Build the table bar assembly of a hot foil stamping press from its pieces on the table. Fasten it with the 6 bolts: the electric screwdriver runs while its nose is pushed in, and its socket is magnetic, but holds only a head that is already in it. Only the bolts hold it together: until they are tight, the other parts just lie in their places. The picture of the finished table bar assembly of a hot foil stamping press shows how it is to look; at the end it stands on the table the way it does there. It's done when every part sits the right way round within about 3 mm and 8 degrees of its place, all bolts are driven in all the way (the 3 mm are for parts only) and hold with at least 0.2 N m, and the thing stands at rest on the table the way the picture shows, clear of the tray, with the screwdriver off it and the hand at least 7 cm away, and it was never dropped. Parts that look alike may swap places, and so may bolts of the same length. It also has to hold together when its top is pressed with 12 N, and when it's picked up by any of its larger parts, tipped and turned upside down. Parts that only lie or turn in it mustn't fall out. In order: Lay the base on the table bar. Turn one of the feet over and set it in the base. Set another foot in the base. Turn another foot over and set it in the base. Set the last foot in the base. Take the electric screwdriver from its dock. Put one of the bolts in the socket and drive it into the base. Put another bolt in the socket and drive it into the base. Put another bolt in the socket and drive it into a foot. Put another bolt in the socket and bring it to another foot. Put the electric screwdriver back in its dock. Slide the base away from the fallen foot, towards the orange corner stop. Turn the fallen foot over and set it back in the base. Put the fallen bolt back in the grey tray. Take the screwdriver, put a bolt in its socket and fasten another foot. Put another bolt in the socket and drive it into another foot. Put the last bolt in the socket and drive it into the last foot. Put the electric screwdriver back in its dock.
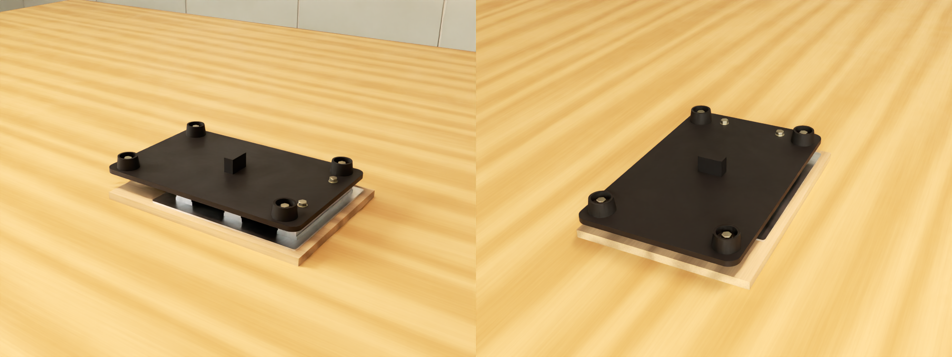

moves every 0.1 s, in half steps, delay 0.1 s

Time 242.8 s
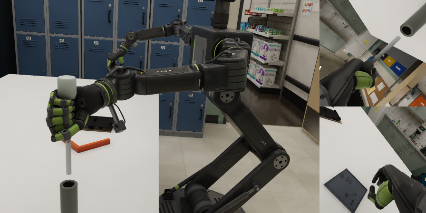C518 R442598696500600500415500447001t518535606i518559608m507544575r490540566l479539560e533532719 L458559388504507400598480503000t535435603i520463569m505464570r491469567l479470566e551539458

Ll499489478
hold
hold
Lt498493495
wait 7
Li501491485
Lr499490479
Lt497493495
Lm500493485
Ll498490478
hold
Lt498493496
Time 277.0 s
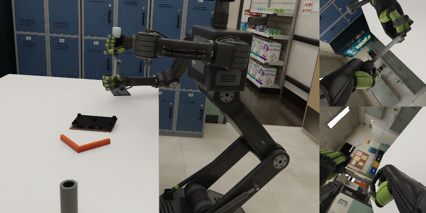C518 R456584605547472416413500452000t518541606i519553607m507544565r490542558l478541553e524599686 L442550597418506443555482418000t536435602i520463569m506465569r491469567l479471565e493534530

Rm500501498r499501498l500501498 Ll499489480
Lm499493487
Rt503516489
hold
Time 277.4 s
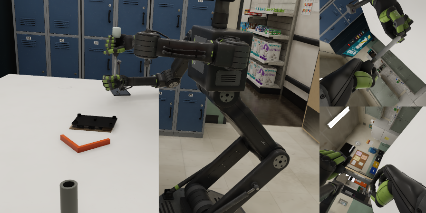C518 R456584605547472416413500452000t518541606i519553607m506545563r490543556l478542551e524599686 L442550597418506443555482418000t536435602i520463569m505465569r491469567l479471565e493534530

L504498499
L506502499t498495496
L506504499498500502500i501491487
L506506499
L504508499t498495497
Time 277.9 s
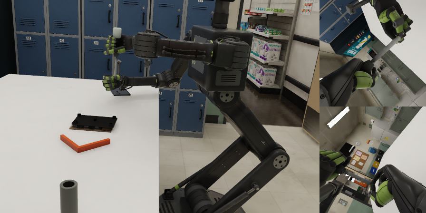C518 R456585605547472416413500452000t518541606i519553607m506545563r489543556l478542551e524599686 L442550598418505443555482418000t536434601i520463569m505465569r491469567l479471565e493535531

hold
L504506499r500489482
L504504499m500493488
L504500499
L504496499500500500500t498495498
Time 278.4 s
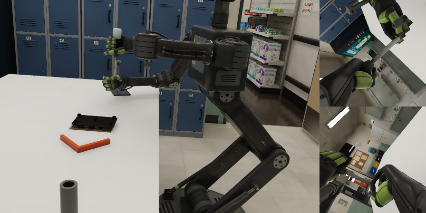C518 R456585605546472416413500452000t518541606i519553607m506545563r489543556l478542551e525599686 L442551598418505443555482418000t535434601i520463569m505465569r491469567l479471565e493535531

L504494499i502491487r499489482
L504496499m501493487
hold
hold
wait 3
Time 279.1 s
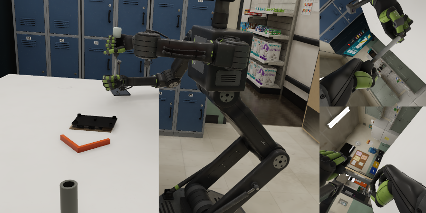C518 R456584605546472416412500452000t518541606i519553607m506545563r489543556l478542551e525599686 L442550598418505443555482419000t535435603i520463569m506465569r491469567l479471565e493535531

Rt503516488 Ll498489480
Lt498494496
L504502499m500493487
L504506497
L504508499498500502500
L504508499
L504508499
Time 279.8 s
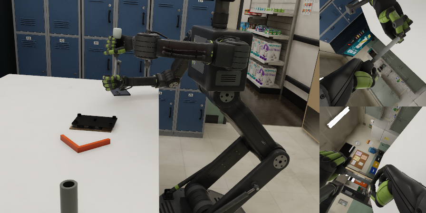C518 R456585605546472416412500452000t518541606i519553607m506545563r489543556l478542551e525599686 L442551598418505443555482419000t535435602i520463569m506465569r491469567l479471565e493535531

hold
L504502499500502500500l499489480
L504496497m499493488
L504494497500500500500t499494496
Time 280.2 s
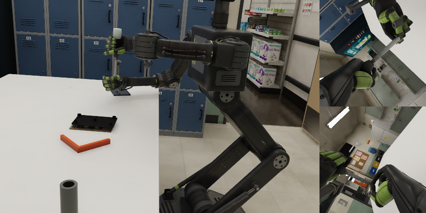C518 R456585605546471416413500452000t518541606i519553607m506545563r489543556l478542551e525599686 L442550598418505444555483418000t535435602i520463569m505465569r491469567l479471565e493535530

L502494500
L502496502500500498500
hold
L504500499
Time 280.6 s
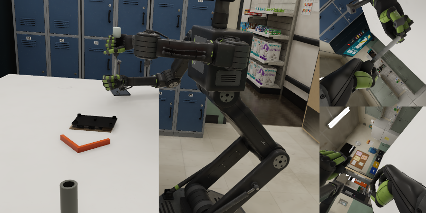C518 R456584605547472416413500452000t518541606i519553607m506545563r489543556l478542551e524599686 L442550598418506443555482418000t536435602i520463569m505465569r491469567l479471565e493535531

Lm500493487
hold
Rt503515489i503488492
Rt502511492i502491495m500500499
Rt501509494i501493497
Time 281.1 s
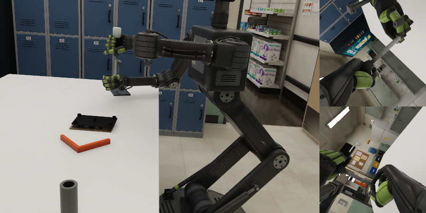C518 R456584605546472416412500452000t518541606i519553607m506545563r489543556l478542551e525599686 L442550598418506443555482418000t536435602i520463569m505465569r491469567l479471565e493535531

Rt501507495i501495498
Rt502506496i501496499 Lm501493487
Rt501505497i500497499 Lt498494496
R502496498i500498499m500500501
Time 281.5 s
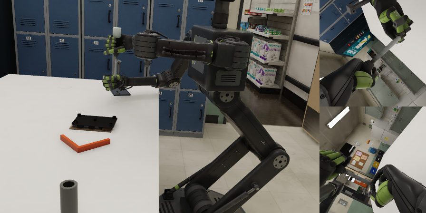C518 R456584605546472416412500452000t518541606i519553607m507545562r489543556l478542551e525599686 L442550598418506443555482418000t536435602i520463569m505465569r491469567l479471565e493535531

R502502498t501504497e499508496
R504510497m500500502r500499501l501499501
R504512497i500499500m500499502r500499502l501499502e506514487
R504514499t500503498m500499503 Li501491487
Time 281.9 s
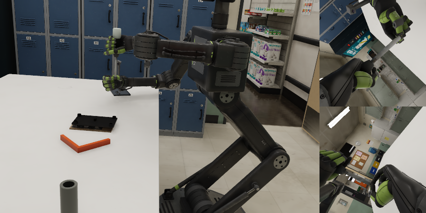C518 R456585605547472416412500452000t518541606i519553608m507545563r490543556l478542551e525600686 L442551598418506443555482418000t536435602i520463569m506465569r491469567l479471565e493535531

R504514497r500500502
R503512495m500500502l501500501 Lm500493488
R504506497t500501500i501498499l501499501
Rm500500501r500499501 Lt498495496
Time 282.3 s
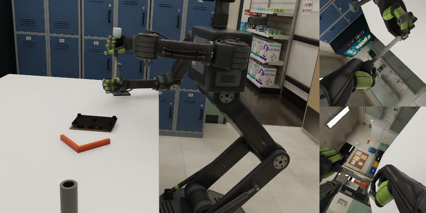C518 R456589605546472416412500452000t518542605i519553608m507544566r490542559l479541553e526602683 L442550598418506443555482418000t536435602i520463569m506465569r491469567l479471565e493535531

R502496498i500498499m500500501
Rl500500501 Lm499493487
hold
Lt498495498
Lr498489482
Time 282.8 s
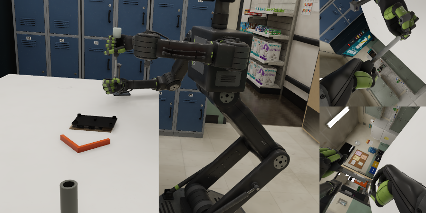C518 R456589605547472416413500452000t518542605i519553608m507544567r490541560l479540555e526602683 L442550598418506443555482418000t535434601i520463569m505465569r491469567l479471565e493535531

hold
R502498500 Lt498495497
R498500500 Li502491487r499489482
R498500500 Ll499488480
Lm500493488
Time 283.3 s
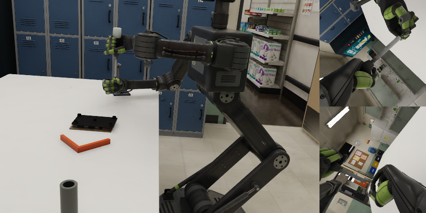C518 R455589605546472416412500452000t518542605i519553608m507544567r490541560l478540555e525602683 L442550598418506443555482418000t535435602i520463569m505465569r491469567l479471565e493535531

Rm500500501
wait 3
Lm501493487
Ll498489480
hold
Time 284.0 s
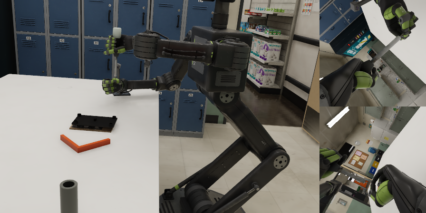C518 R455589605547472416413500452000t518542605i519553608m507544568r490541560l478540555e525602683 L442550598418506443555482418000t535435602i520463569m506465569r491469567l479471565e493535531

Lr499489482
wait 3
Rr500500501 Lm500493488
hold
Lr500489482
Lt499495496l499488480
hold
Lm499493487
hold
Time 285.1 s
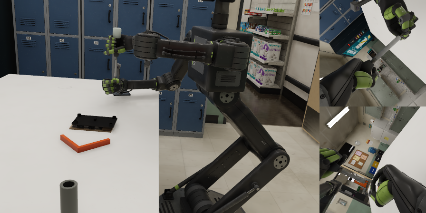C518 R455589605547472416413500452000t518542605i519553608m507544568r490541561l479540555e525602683 L442550598418506443555482418000t536434601i520463569m506465569r491469567l479471565e493535531

R502498500t500502499i501498498
R501498510507500503500t501508496i502492495 L498500486t498495498
R501498522516500510500t502513492i503487491m500500499r500501499l500500499 L492502471r499489482
R501498532526500514500t502515490i502485490m500500497r500501498l500501498 L484506456502498500500
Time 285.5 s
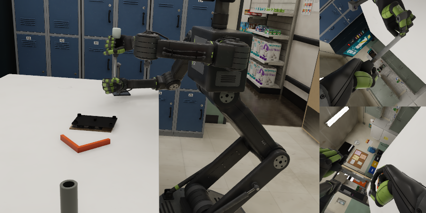C518 R455589607547476415413500452000t518543605i521552607m507544568r490541561l478540555e525602684 L441551596418506443555482418000t536435602i520463569m505465569r491469567l479471565e493535530

R500496540533500520500t503518487i502483487r500501497 L480508446502496500500t498495497
R501496548540500523500t503517488i503484488m500500497l500501498 L473512437500494498500
R502498554542500524500t504519486i504482486 L466514430500494498500
R503498552542494526500t503516489i503485489m499500500 L463518424502496500500m500493487l498489480e514506443
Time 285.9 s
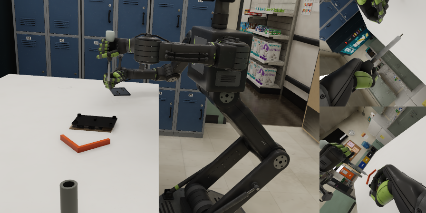C518 R455591616548506413412500452000t517543605i519552607m507544565r490542558l478541552e524593695 L435554584420506441558482420000t536435602i520463569m505465569r491469567l479471565e494537520

R503498546540486525500t502506496i501494496m500500505r500499504l501498503e479440537 L464520420502496500500
R499496538536476523500t501496500i499503500l501498506 L466522420500496500500i501491487
R497496537530468524500t501495501i499504501m500500508r500498507l500499503 L467526422500494500500r498489483
R497500535528464524500t501495501i500505500l500500502 L465534422502494498500
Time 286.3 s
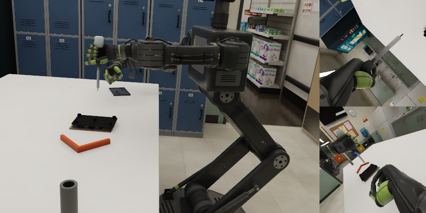C518 R455592628556542429422499438000t517540605i519554608m507544570r490541563l479539557e518579702 L426560565422505437561482423000t536435602i520463569m505465569r491469567l479471565e499540505

R497498533526462525500i500503500m500499503l500500502 L465530424502496500500
R500498530522460527500m500500502 L467534428502496500500
R502500530520462527500t500499500l500500502 L468538432502496500500
R503502532520462529500 L473540439500496500500e513516480
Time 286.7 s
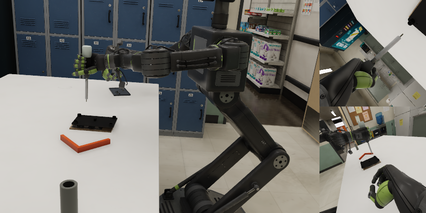C518 R455593636563562452440498420000t518538606i519557608m506543574r490540566l478539558e510576700 L418567551424506435564482425000t536435602i520463569m505465569r491469567l479471565e502544498

R505502532517462532500 L478538449500496500500
R505502532515462532500 L484536462m501493488r499489483
R507504531513462533500t500499500 L490534475502498498500
R507502531509462535500 L496528486
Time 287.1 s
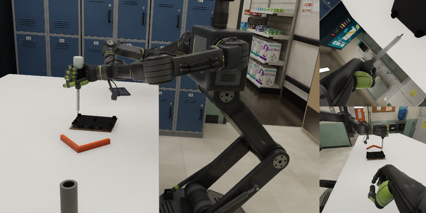C518 R455595644555580479466498406000t518537606i519557608m506543575r490540566l478539559e505572698 L413576541426505433565482427000t536435602i520463569m506465569r491469567l479471565e505548494

R507502531507462535500i500501500 L499522496
R504504530505462534500 L502512500
R504506530503462534500t500499500
R507508531499462533500 Ll499488481
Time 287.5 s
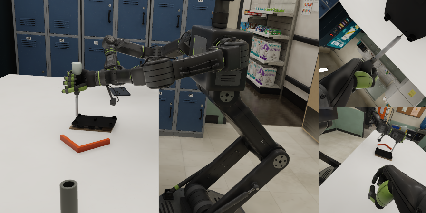C518 R455597652536593496495498400000t518536606i519558608m506543575r490540566l478539559e505570699 L413581540426506433566482427000t536435602i520463569m506465569r491469567l479471565e505551494

R509510535496460529500i499501500 Lm500493487
R508516539497456521500e499488510
R504518544497452508500e484480502 Lr499489483e496498503
R503518546498450502500e475478494 Li502491487
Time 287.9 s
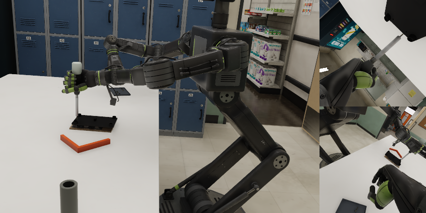C518 R456601661518598503527498404000t517536606i518559608m506543575r490540566l478539559e507568702 L413581540426506433566482427000t536435602i520463569m506465569r491469567l479471565e505551494

R503518546500448500500e474476490 Lt498494496
R503522546500448500500e474478488
R500522542500448500500e472470488 Lm499493488
R500520542500448500500e473460492
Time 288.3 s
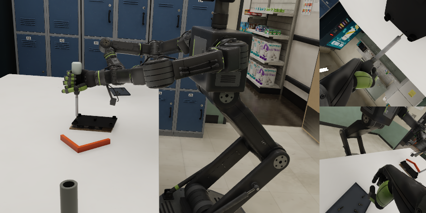C518 R456606671516598508562496422000t517536606i518559608m506543575r490540566l478539559e502563701 L412581540426506433566482427000t535435602i520463569m506465569r491469567l479471565e505551494

R500518544500448500500e475456494
R503518546500450500500e481462493 Ll498489481
R505518546500450500500e485470492
R506516540500454500500
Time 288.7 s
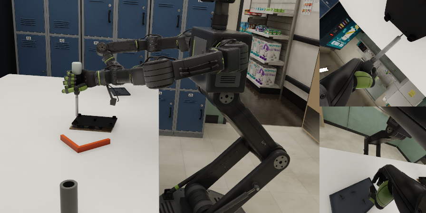C518 R455612683511599513589496455000t517536606i518559608m506543575r490540566l478539559e496552699 L412581540426506433566482427000t535435602i520463569m505465569r491469567l479471565e505551494

R503512532502460500500e491488493
R502510526502468500500 Lm500493487
R503506520500478500500
R505502509500488500500
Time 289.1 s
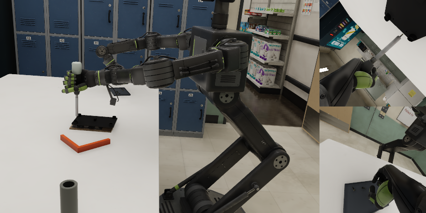C518 R455614689508598515597496478000t517536606i518559608m506543575r490540566l478539559e496551699 L412581540426506433566482427000t535435602i520463569m505465569r491469567l479471565e505551494

Lt498495497
hold
hold
R502498500
Ll499488481
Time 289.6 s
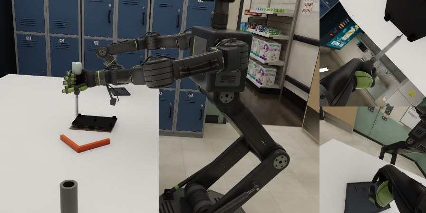C518 R456614690507598516598496480000t517536606i518559608m506543575r490540566l478539559e496551699 L413581540426506433566482427000t535435602i520463569m505465569r491469567l479471565e505551494

Lm501493487
Lr500489483
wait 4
Lm500493488
Lr499489482
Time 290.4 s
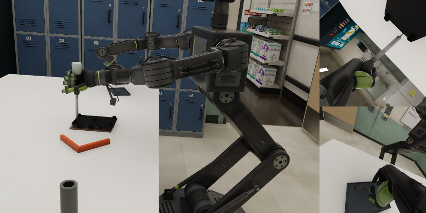C518 R456615690507598516598496480000t517536606i518559608m506543575r490540566l478539559e496551699 L413581540426506433566482427000t535435602i520463569m506465569r491469567l479471565e505551494

hold
L502498498i501491487
L502502498m499493488l498489481
L500506498r498489483
L499506496t499495497
L501502494
